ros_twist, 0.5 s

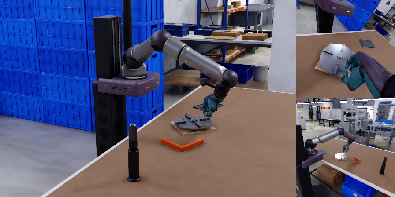R 519 -151 70, -16 -19 -97, -60 80 -5, 0, tips 17 37 106, 18 57 108, 7 43 74, -10 40 66, -21 39 60. Base. Camera 1057 -1810 682, -43 86 -29, 89 45 -1

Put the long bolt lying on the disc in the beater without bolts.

twist: {linear: {x: 0.007, y: 0.016, z: -0.053}, angular: {x: 0.18, y: -0.09, z: 0.14}}
gripper: {position: 0.001}
thumb: {thumb_x: 0.000, thumb_y: 0.000, thumb_z: 0.000}
index: {index_x: 0.000, index_y: 0.000, index_z: 0.000}
middle: {middle_x: 0.000, middle_y: 0.000, middle_z: 0.000}
ring: {ring_x: 0.000, ring_y: 0.000, ring_z: 0.000}
little: {little_x: 0.000, little_y: 0.000, little_z: 0.000}
cmd_vel: {linear: {x: 0.000, y: 0.000}, angular: {z: 0.000}}
